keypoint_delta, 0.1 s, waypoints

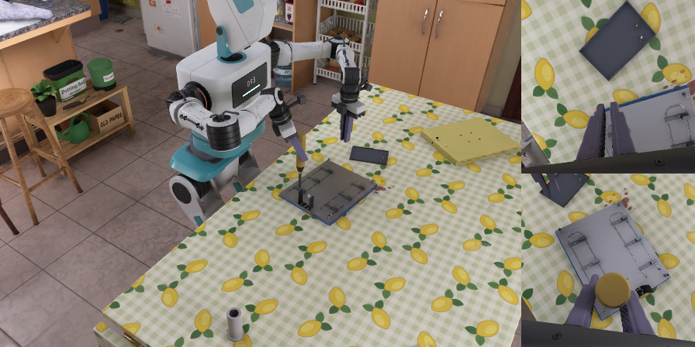R 130 981 1387, 42 91 6, 15 0 -99, 31. L 309 1036 1574, 0 100 0, 61 -1 -80, 9. Base. Camera 1153, -1 61 79, 100 2 0

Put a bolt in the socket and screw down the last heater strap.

R500499501505501469496501529 L499500500502500496497500503 B500500500
